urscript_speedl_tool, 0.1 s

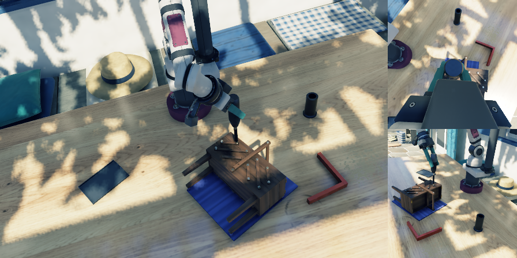R 16 689 666, 40 85 34, 64 0 -77, 32. Camera 947, -11 74 66, 99 14 0

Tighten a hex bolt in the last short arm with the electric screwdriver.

speedl(in_tool([0.000, 0.000, 0.000, 0.00, 0.00, 0.00]), a=5)
rq_move(255)
